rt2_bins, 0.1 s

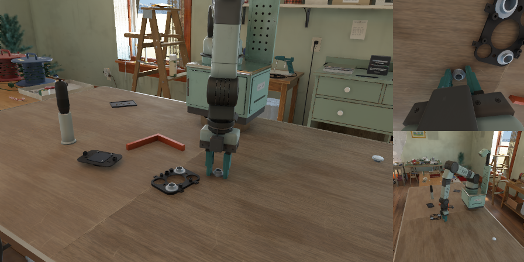R 377 164 15, 0 0 -100, 26 -97 0, 35. Camera 1023 478 414, -80 -48 -37, -52 85 3

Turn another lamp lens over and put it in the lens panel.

0 128 128 130 128 128 128 161
